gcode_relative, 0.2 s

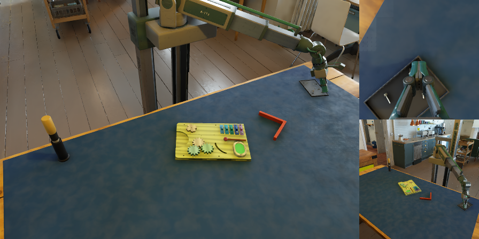R 636 602 32, 40 25 -88, 53 -85 0, 0. Base. Camera 1313 -603 872, -66 33 -67, 45 89 0

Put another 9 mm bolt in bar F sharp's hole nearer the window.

G91 G1 X0.4 Y0.6 Z-3.2 A-1.0 B1.1 C0.3 S0.5
